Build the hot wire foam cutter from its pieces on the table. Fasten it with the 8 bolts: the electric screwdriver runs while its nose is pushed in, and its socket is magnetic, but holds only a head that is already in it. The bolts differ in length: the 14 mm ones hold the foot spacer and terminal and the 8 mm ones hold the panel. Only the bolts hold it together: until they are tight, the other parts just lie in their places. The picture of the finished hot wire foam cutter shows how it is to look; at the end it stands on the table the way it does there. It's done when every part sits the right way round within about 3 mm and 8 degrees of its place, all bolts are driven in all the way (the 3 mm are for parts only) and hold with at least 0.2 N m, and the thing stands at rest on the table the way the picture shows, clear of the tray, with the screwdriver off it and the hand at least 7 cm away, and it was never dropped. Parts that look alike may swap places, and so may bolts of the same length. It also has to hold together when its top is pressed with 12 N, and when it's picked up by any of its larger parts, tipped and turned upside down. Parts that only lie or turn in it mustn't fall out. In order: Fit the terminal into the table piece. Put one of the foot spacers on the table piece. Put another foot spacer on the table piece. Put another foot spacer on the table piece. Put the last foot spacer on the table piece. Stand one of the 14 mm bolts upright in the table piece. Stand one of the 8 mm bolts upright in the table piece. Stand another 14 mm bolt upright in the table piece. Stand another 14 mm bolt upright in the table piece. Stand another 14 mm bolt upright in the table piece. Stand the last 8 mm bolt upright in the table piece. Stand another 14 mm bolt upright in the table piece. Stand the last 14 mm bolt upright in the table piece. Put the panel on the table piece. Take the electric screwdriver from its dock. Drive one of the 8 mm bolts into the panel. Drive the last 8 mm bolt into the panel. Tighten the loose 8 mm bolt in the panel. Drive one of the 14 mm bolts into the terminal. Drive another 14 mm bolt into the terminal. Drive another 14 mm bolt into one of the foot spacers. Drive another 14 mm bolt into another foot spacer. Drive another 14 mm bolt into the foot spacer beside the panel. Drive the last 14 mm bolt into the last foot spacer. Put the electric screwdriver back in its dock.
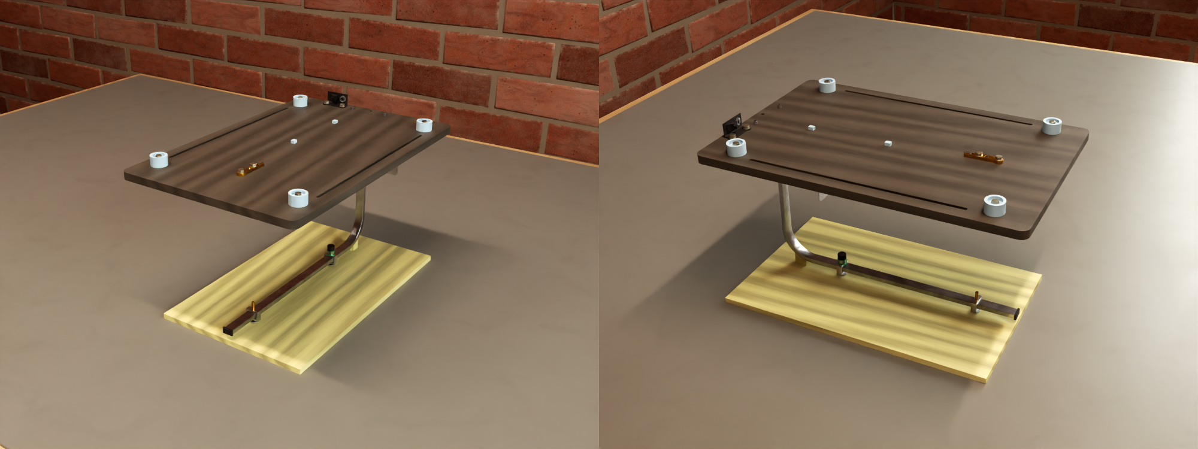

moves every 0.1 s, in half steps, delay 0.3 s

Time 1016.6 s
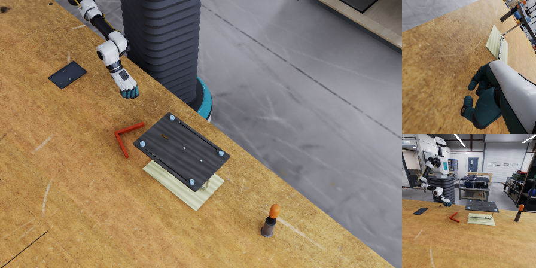C555 R440916594494599487580497440003t517534606i518560608m506543574r490541566l479539560e390852680

B442484499
B444485499
B446485499
B448486499
B452487499
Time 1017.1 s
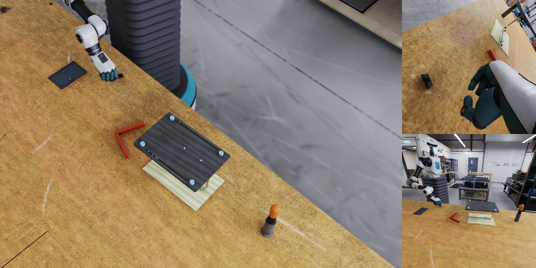C555 R416915617494599487579497439003t517534606i518560608m506543574r490541566l479539560e365853704

B457488499
B461489500
B466491500
B472493500
B478494499
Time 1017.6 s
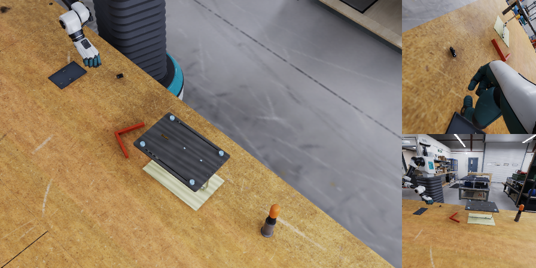C555 R396915636494599487579497439003t517534606i518560608m506543574r490541566l479539560e346853723

B484495499
B490497500
hold
hold
hold
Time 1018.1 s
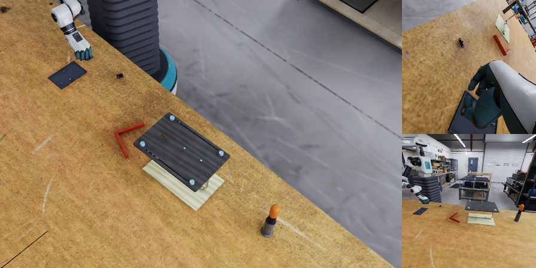C555 R387915645494599487579497439003t517534606i518560608m506543574r490541566l479539560e335853734

hold
hold
hold
hold
hold
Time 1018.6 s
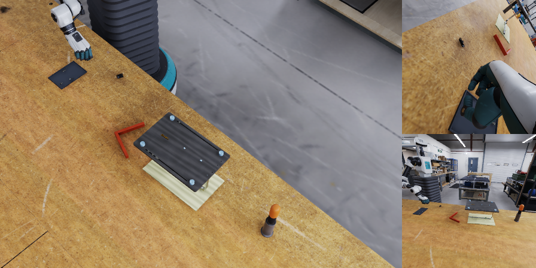C555 R387916645494599487579497439003t517534606i518560608m506543574r490541566l479539560e334853734

hold
hold
hold
hold
hold
hold
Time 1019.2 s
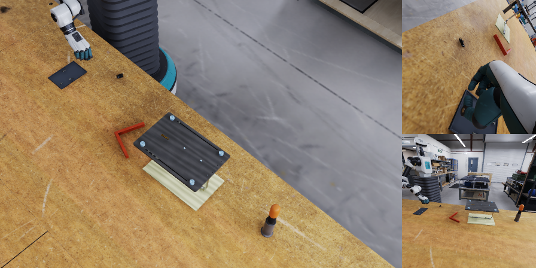C555 R387916645494599487579497439003t517534606i518560608m506543574r490541566l479539560e334853734

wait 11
R497498492
R483500472502498502500
R466500449502496504500
R452500431502496504500
R445500419502496502500
R441498416500498500500
R441496422
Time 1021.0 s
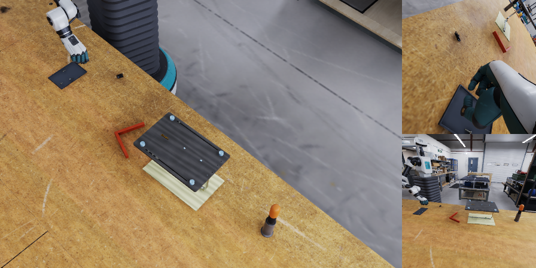C555 R382916639493599488580499440003t517534606i518560608m506543574r490541566l479539560e333851729

R447496433498502498500
R458500446496502498500
R472504463496502498500
R484508480
R493512491
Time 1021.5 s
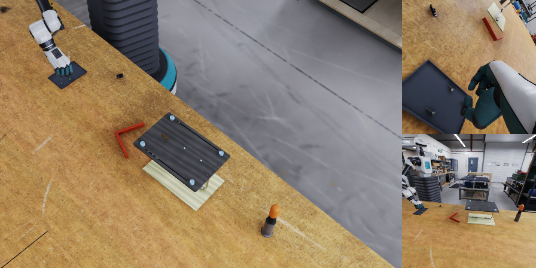C555 R367917619494599488581498441003t517534606i518560608m506543574r490541566l479539560e334846713

R500512498
hold
hold
hold
hold
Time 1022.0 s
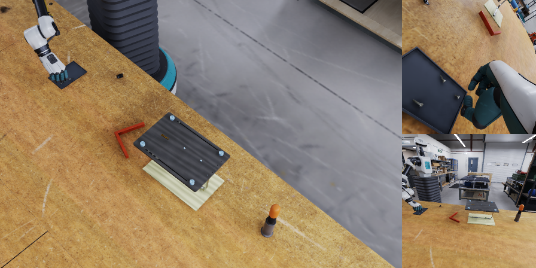C555 R364920615494599487580497440003t517534606i518560608m506543574r490541566l479539560e337846709

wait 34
R502504502500502500500
R502512502500504500500
R502516502500504500500
R502516502500504500500
R502516502500504500500
R502514504
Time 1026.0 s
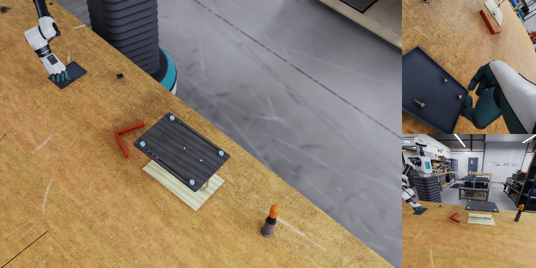C555 R364921615494599487579497439003t517534606i518560608m506543574r490541566l479539560e338847709

R500508502
R500504502
hold
R502500502
hold
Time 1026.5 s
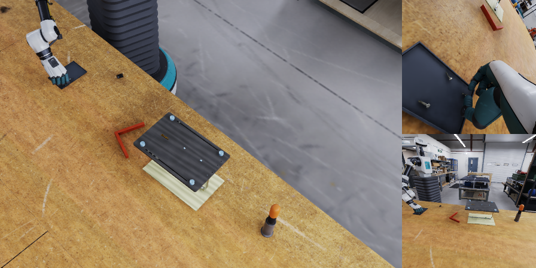C555 R364926615494599487578497437003t517534606i518560608m506543574r490541566l479539560e341849709

hold
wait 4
R502498500
R502500500
hold
R502500502
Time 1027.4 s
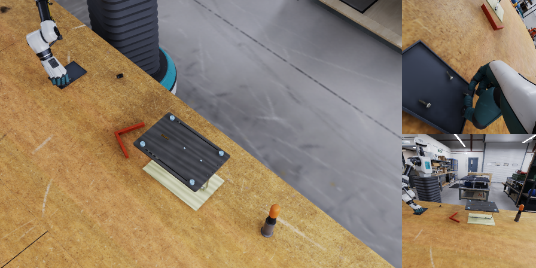C555 R364926615494599487578497437003t517534606i518560608m506543574r490541566l479539560e341849709

hold
R502500502
hold
hold
R500498502
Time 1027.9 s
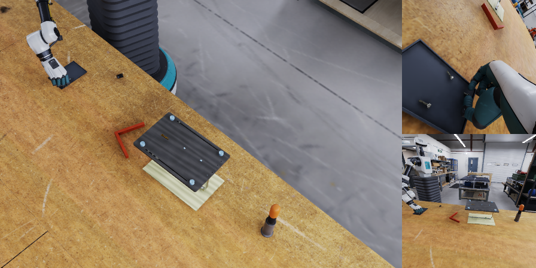C555 R364927615494599487578497437003t517534606i518560608m506543574r490541566l479539560e342849708

R500500502
R502500502
R502500502
hold
R502496502
Ri499501501
